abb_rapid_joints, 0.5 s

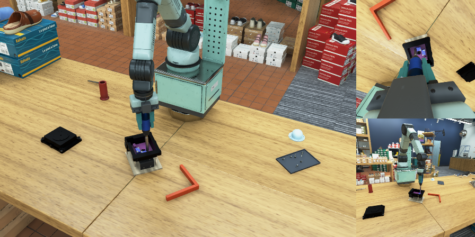R joints 1 32 13 115 -12 34 -25, 429 43 202, 1 1 -100, 70 -71 0, 33. Camera 1320 670 973, -72 -40 -57, -48 88 0
MoveAbsJ [1.0,31.9,13.2,114.8,-12.0,34.2,-24.8], vmax, fine, tool0;
g_MoveTo 33.3;

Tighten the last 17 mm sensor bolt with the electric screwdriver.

MoveAbsJ [0.8,31.8,13.0,115.1,-12.2,34.3,-24.6], vmax, fine, tool0;
g_MoveTo 1.1;
